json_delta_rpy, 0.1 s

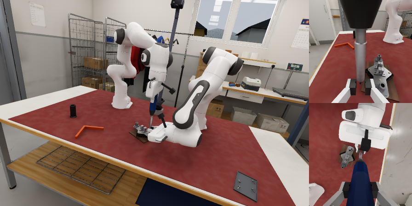R 510 93 309, 0 0 -100, 100 0 0, 34. L 512 103 124, -21 -96 -18, -98 21 0, 15. Camera 1262 304 576, -90 -25 -35, -31 94 13

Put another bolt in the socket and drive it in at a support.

{"right": {"position": {"x": -0.1, "y": -0.6, "z": -0.1}, "grip": 0.30}}
